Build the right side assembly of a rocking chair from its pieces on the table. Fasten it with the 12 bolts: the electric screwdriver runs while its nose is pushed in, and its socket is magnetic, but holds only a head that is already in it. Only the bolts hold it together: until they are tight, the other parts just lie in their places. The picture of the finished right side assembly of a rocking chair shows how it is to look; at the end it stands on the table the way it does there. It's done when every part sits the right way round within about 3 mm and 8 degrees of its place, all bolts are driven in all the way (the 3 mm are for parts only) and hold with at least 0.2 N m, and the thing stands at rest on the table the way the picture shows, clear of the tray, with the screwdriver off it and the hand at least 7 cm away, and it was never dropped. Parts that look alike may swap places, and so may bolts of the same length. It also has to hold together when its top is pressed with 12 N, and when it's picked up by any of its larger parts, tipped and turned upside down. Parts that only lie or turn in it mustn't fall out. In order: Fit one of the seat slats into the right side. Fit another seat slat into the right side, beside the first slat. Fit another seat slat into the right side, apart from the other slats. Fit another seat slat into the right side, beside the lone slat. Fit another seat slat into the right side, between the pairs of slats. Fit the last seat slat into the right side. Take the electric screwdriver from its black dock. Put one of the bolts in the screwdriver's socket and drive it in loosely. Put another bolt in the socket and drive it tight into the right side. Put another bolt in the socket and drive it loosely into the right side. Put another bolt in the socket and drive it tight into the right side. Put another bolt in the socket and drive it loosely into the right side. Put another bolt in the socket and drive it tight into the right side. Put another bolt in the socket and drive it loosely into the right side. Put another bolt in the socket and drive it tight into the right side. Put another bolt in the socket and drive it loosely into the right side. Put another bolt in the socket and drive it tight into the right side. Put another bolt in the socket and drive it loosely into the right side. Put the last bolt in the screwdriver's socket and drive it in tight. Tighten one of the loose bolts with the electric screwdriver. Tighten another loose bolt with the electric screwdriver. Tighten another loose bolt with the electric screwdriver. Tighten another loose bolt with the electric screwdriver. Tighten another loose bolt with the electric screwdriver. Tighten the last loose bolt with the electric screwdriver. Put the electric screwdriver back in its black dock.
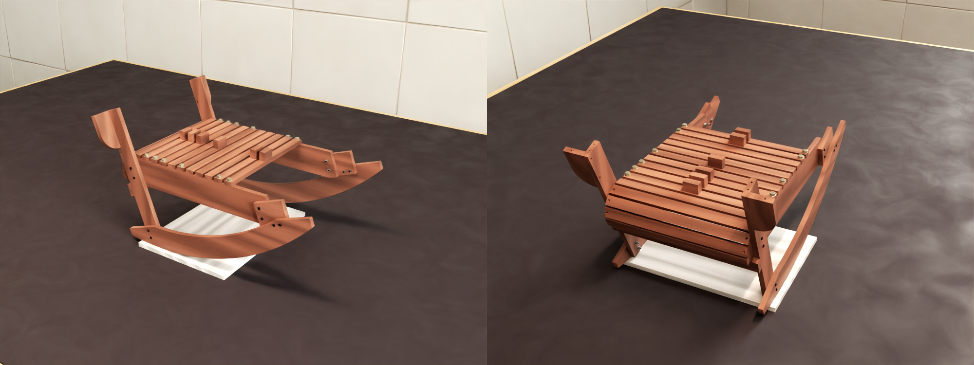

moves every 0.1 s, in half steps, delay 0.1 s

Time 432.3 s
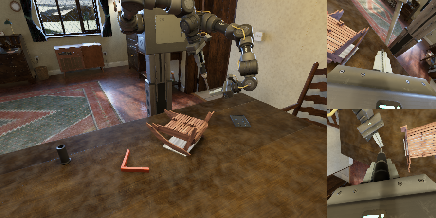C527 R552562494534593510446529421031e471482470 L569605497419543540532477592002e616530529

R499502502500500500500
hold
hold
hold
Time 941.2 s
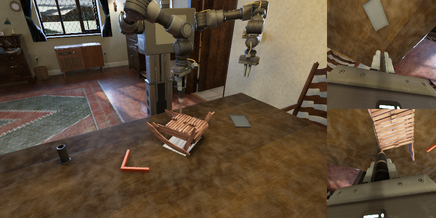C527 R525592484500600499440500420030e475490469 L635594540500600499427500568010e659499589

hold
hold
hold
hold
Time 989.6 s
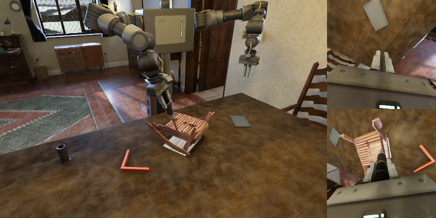C527 R505593437533594509445527421030e432503464 L635594539500600500427500568010e659499590

R478508496504500487500
R492500498
R502494501
R504488501
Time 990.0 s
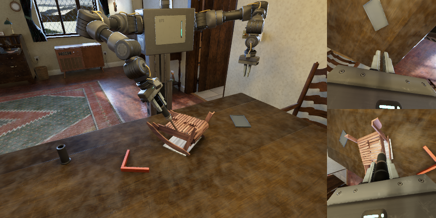C527 R499595436547588512449538422030e423508465 L635594539500600500427500568010e659499590

R501482498
R501476498499500502500
R513474499497500512500
R534474505494500521500
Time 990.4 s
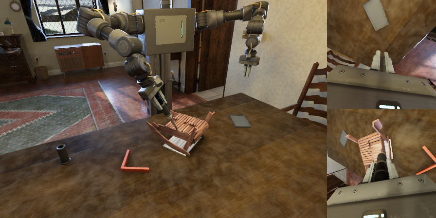C527 R500592435545588512449537422030e423506465 L636594540500600500427500568010e659499590

R553474504492500529500
R563480505491500533500
R567484504488500534500
R565488506488500534500e641464508
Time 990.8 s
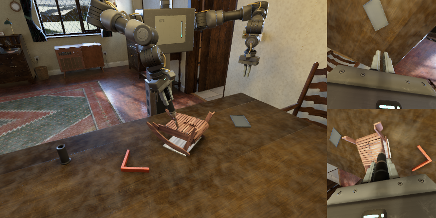C527 R508588436528596508443523421030e440498463 L635594539500600500427500568010e659499589

R563492505490500535500
R553500502492500529500
R537508502493500517500
R516510500496500507500
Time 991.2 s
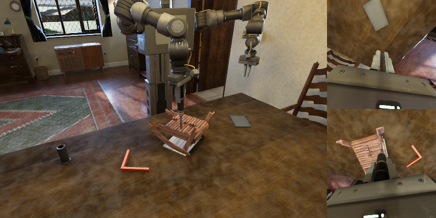C527 R520587436507600502441505420030e469494466 L635594539500600500427500568010e659499589

R502506501
hold
hold
hold
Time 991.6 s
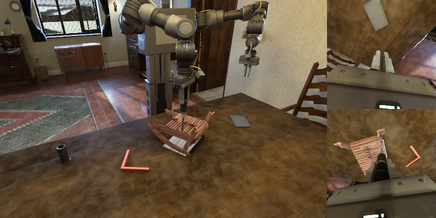C527 R523588436501600499440500420030e474495467 L635594539500600500427500568010e659499589

hold
hold
hold
hold
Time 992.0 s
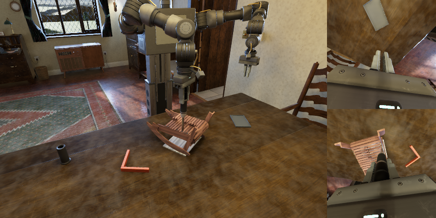C527 R524588437501600499440500420030e473495467 L636594540500600500427500568010e659499589

hold
hold
hold
hold
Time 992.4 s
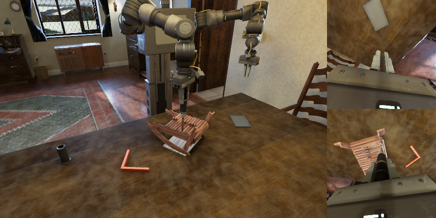C527 R523588437501600499440500420030e473495467 L635594539500600500427500568010e659499589

hold
hold
hold
hold
hold
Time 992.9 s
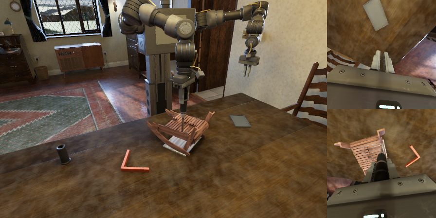C527 R523588437501600499440500420030e473495467 L635594539500600500427500568010e659499589

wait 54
R499500502
R499502502
R499504502
R500502500
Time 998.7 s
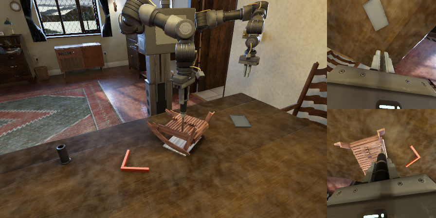C527 R524589437501600499440500420030e473495467 L636594540500600500427500568010e659499589

R500500500
R500500500
R499500502
R499500502
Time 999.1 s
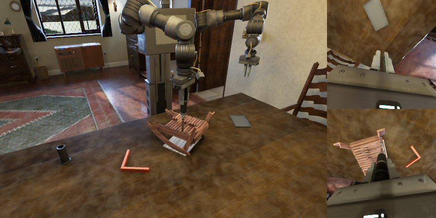C527 R524590437501600499440500420030e474496467 L636594539500600500427500568010e659499589

R499502502
hold
R498506499
R498508499
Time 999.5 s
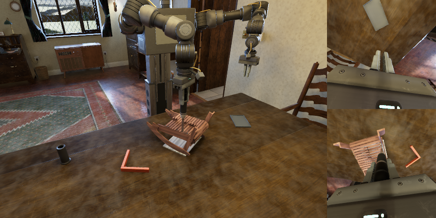C527 R524590437501600499440500420030e474496467 L635594540500600500427500568010e659499589

R500510500
R500510500
R500510500
hold
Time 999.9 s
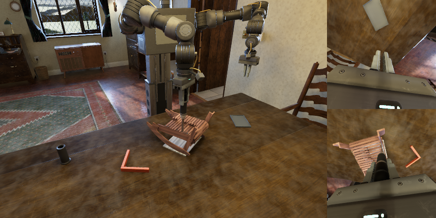C527 R524590437501600499440500420030e474496467 L635594540500600499427500568010e659499589

R500508500
hold
hold
hold
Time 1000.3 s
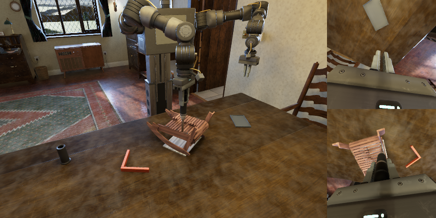C527 R524591437501600499440500420030e474497467 L635594540500600500427500568010e659499589

hold
hold
R499506502
hold
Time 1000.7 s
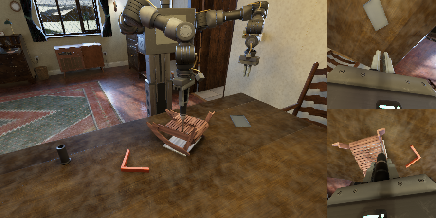C527 R523591437501600499440500420030e474497467 L635594540500600499427500568010e659499589

hold
R500506500
R500508500
hold
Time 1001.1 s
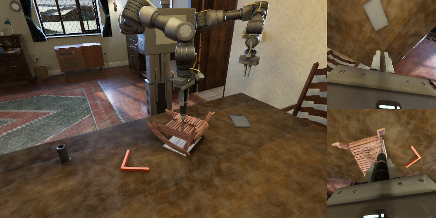C527 R523591437501600499440500420030e474497467 L635594540500600499427500568010e659499589

hold
hold
hold
hold
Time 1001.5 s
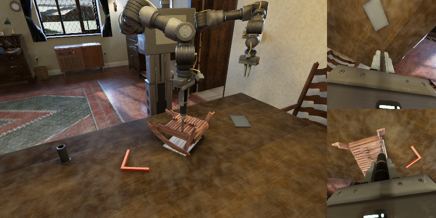C527 R523591437501600499440500420030e474497467 L635594540500600499427500568010e659499589

R500508500
hold
hold
hold
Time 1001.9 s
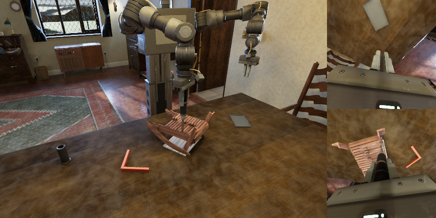C527 R523591437501600499440500420030e474497467 L635594540500600499427500568010e659499589

hold
hold
hold
hold
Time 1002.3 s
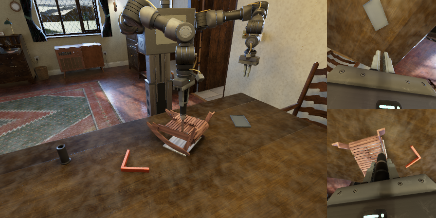C527 R523591437501600499441500420030e474497467 L635594540500600499427500568010e659499589

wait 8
R500502500
R498498499
R487498496505500491500
R471502492508500479500
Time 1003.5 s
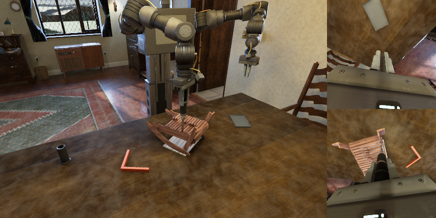C527 R523591437502600499441500420030e474496467 L636594540500600500427500568010e659499589

R460504489511500470500
R454506487510500465500
R455510490512500466500
R457512490511500468500
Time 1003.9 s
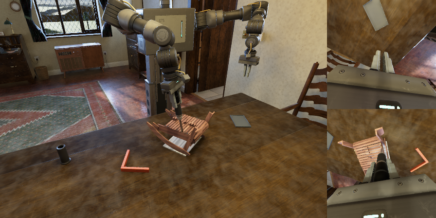C527 R516591435520598505442516420030e454499463 L635594540500600500427500568010e659499589

R459514491511500470500
R461514489511500470500
R471510492508500477500
R486504498
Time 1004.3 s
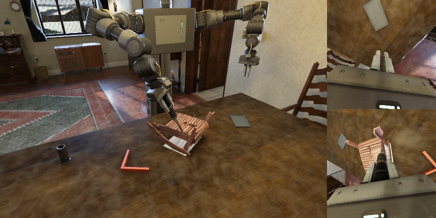C527 R507594432542590511448534422030e433507463 L636594540500600500427500568010e659499589

R498496501
R501492502
R500486500
R494480498
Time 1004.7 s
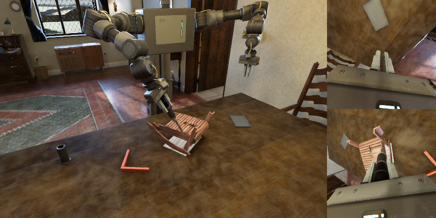C527 R506594432546588513449538423030e430508464 L636594540500600500427500568010e659499589

R502476501498500506500
R517476505496500515500
R541474509491498526500
R555474511489500532500
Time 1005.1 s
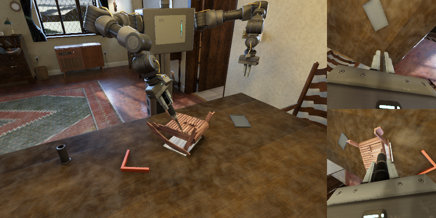C527 R507590432540591511447532422030e433504463 L635594539500600500427500568010e659499589

R561478511490500535500 L504502501500500500500
R557484510490500535500
R556490509490500535500
R551496510489500532500
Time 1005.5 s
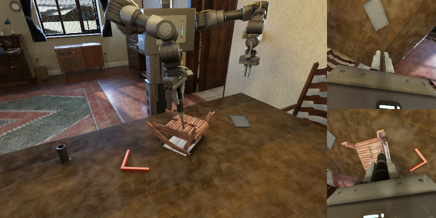C527 R519586434516599504442513420030e456496464 L636594539500600500427500568010e659499589

R541502509491500524500
R524508505494500513500
R508510500 L499500502
hold
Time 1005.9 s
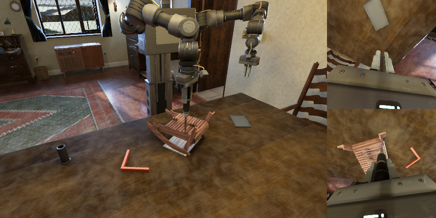C527 R527587435501600499441500420030e476495468 L636594539500600500427500568010e659499589

hold
hold
hold
hold
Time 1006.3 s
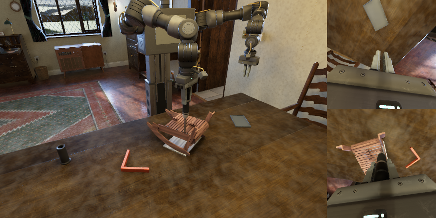C527 R526588435502600499440500420030e477496468 L635594539500600500427500568010e659499589

hold
hold
hold
hold
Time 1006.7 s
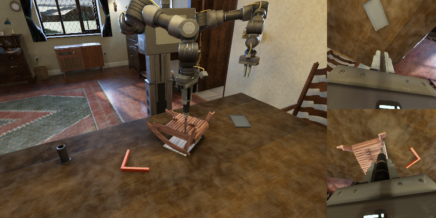C527 R527588435501600499440500420030e477496468 L635594539500600500427500568010e659499589

hold
hold
hold
hold
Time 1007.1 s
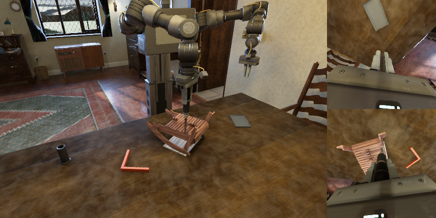C527 R527588435501600499440500420030e477496468 L636594540500600500427500568010e659499589

hold
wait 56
R500498500
R500500500
R500502500
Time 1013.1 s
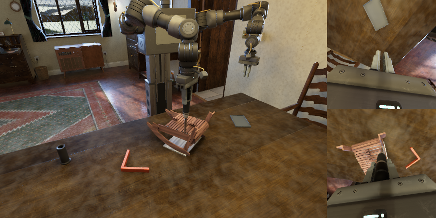C527 R527588435502600499440500420030e477496468 L635594539500600500427500568010e659499589

R500502500
R500502500
hold
R500500500
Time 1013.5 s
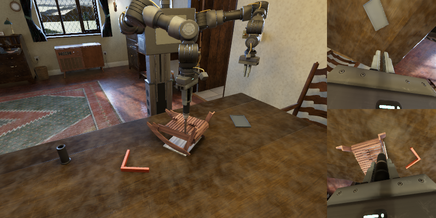C527 R527589435501600499440500420030e477497468 L635594539500600500427500568010e659499589

R500500500
R499502502
R499502502
R499504502
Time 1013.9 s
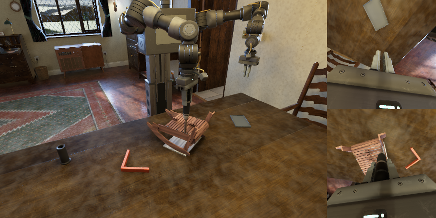C527 R527590435501600499440500420030e477497468 L635594540500600500427500568010e659499589

R500504500
R500504500
R500506500
R499508502
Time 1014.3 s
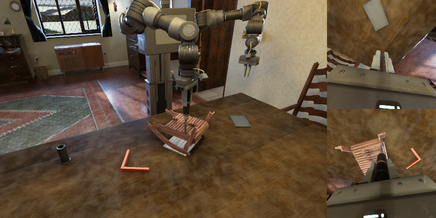C527 R527590435501600499440500420030e478498468 L635594540500600500427500568010e659499589

R500508500
R500508500
hold
hold
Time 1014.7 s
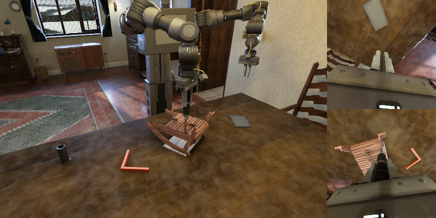C527 R527591435501600499440500420030e478498468 L635594540500600500427500568010e659499589

hold
hold
hold
R499506502
